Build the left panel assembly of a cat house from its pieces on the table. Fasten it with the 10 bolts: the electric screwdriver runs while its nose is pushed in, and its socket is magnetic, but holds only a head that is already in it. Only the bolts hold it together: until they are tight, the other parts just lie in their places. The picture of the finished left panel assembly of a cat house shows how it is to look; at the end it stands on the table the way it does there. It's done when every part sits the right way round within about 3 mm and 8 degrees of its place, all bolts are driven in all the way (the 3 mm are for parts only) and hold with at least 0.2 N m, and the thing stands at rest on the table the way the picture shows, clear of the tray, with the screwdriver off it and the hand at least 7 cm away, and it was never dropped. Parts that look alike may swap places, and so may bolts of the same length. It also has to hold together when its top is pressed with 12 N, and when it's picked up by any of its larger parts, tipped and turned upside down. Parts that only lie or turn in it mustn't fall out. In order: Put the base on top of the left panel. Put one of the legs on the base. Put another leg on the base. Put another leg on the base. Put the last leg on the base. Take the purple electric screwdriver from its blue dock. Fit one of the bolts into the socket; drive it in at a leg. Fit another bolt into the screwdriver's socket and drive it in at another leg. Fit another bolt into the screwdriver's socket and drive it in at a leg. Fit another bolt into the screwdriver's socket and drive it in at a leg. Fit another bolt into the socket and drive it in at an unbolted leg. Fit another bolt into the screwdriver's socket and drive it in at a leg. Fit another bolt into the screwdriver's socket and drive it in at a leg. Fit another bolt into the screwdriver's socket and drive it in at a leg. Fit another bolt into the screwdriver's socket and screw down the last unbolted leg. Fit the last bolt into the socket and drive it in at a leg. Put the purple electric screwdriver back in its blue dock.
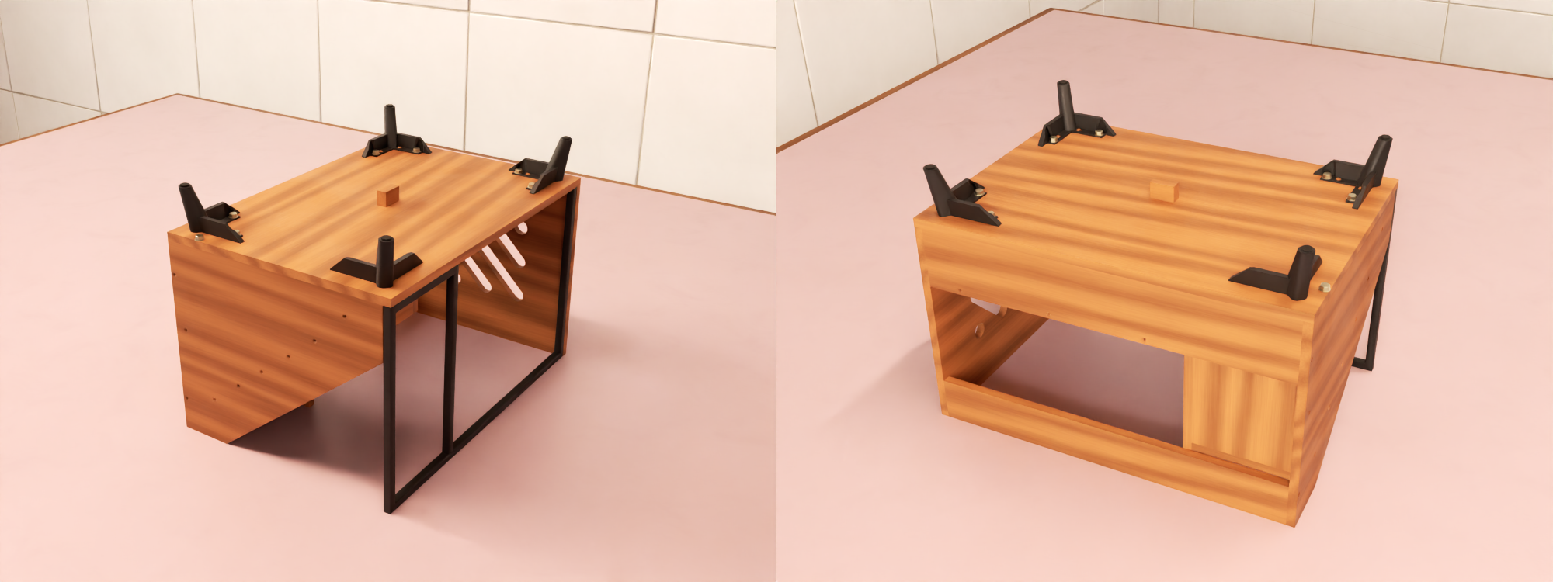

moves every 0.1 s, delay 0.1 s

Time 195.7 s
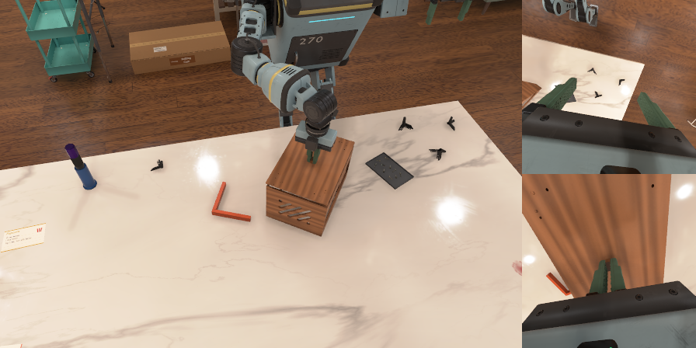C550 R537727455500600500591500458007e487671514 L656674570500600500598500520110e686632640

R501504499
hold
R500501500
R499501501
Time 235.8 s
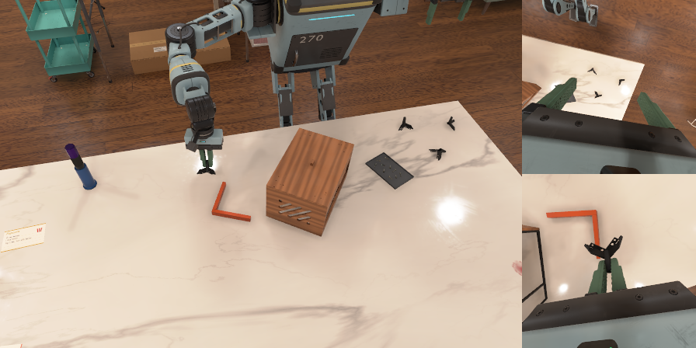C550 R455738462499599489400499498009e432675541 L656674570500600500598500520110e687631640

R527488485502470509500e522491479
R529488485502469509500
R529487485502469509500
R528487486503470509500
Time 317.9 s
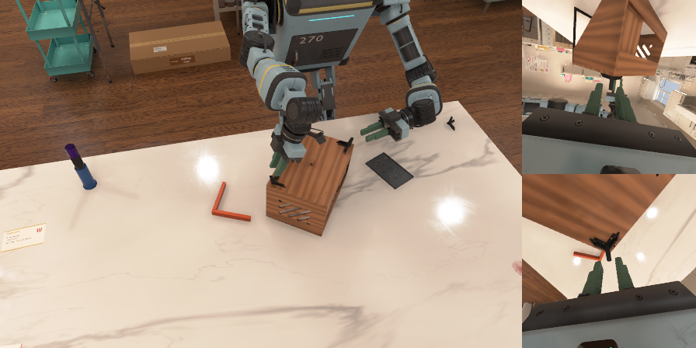C550 R507716437468594488535500406023e494666514 L582725482408521468531490405024e655732571

L527516532485509474500e536485517
L529516532485511473500
L529516532486513473500
L530516533487514474500
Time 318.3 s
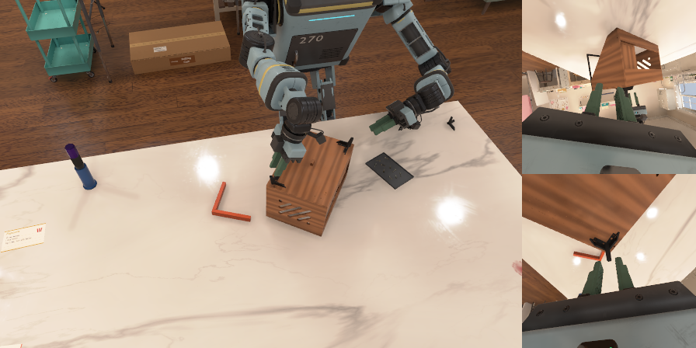C550 R507716437468594488535500406023e494666514 L595732497419551472506459409024e673724580

L531516534488516474500
L532516535489518474500
L533514535490519475500
L533513535492521476500
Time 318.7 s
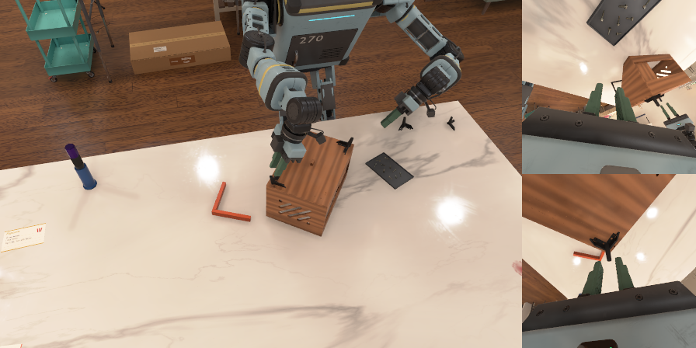C550 R507716437468594488535500406023e494666514 L607738510435572477471449419024e681719586

L533513535494522476500
L532513534495522476500
L533512534497523477500
L533511535499524478500
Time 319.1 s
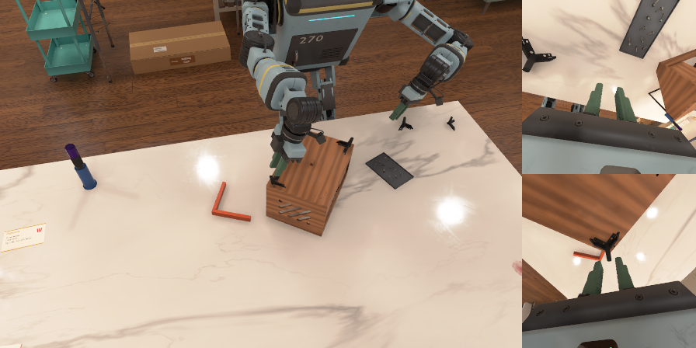C550 R507716437468594488535500406023e494666514 L621744525458590486431459440024e689711593

L533512536500525478500
L531513532502523480500
L528515526503520483500
L522516520503516487500
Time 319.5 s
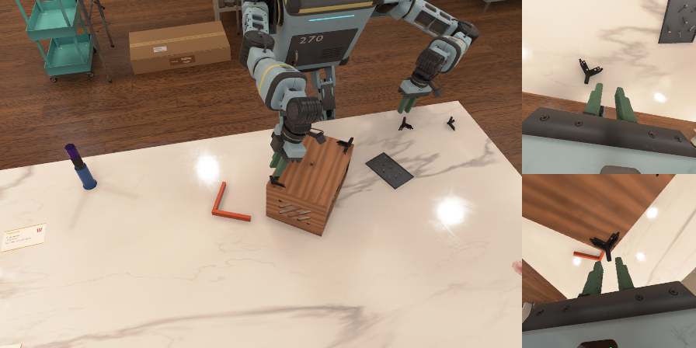C550 R507716437468594488535500406023e494666514 L635749540486599496406485470024e693705600

L514516514502511491500
L506513508501506495500
L502510504
L500506501
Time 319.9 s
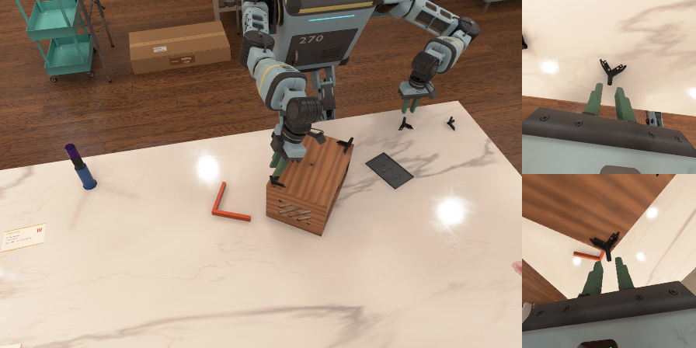C550 R507716437468594488535500406023e494666514 L642756546500600500401500487024e694705603

hold
hold
hold
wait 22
L500503500
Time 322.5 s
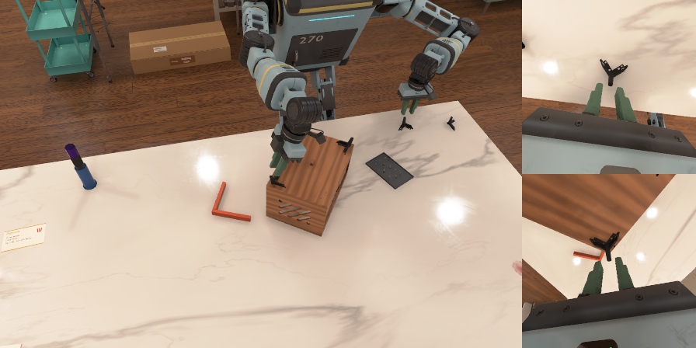C550 R507716437468594488535500406023e494666514 L641757547500600500401500487024e694705603

L500506501
L499510500
L500513500
L500515500
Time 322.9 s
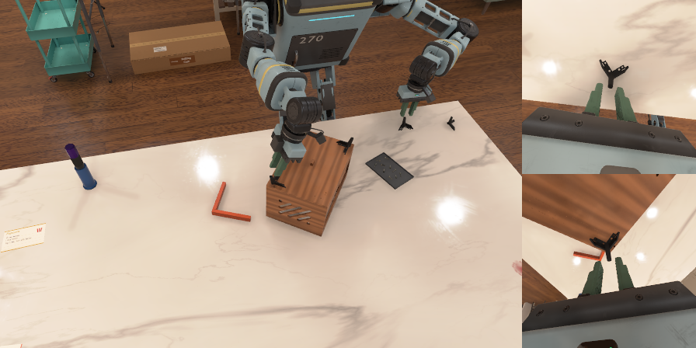C550 R507716437468594488535500406023e494666514 L641760547500600500401500487024e694706603

L499515501
L499512500
L499509500
L499506499
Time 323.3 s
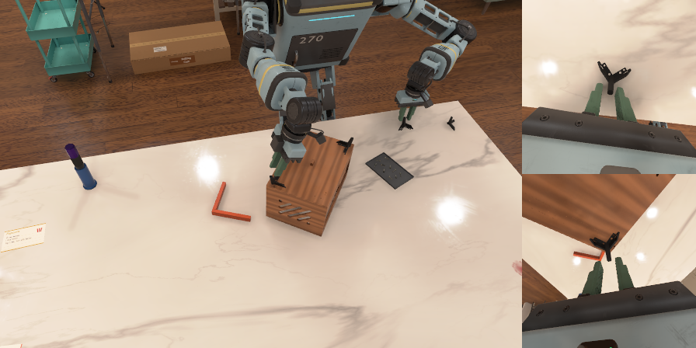C550 R507716437468594488535500406023e494666514 L641766547500600500401500487024e693708604

L499504499
L500502500
hold
hold
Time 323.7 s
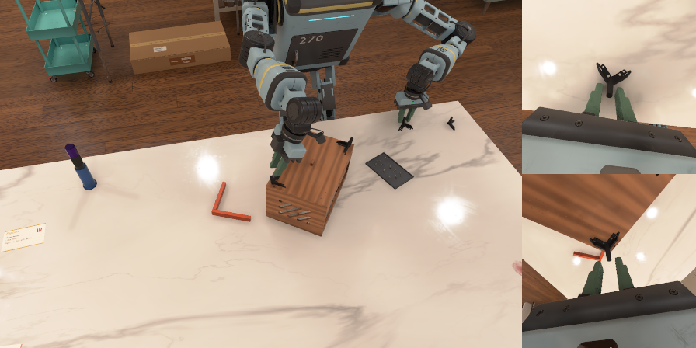C550 R507716437468594488535500406023e494666514 L641768547500600500401500487024e693709604

L500500500500500500492
hold
L500500500500500500492
L500500500500500500493
hold
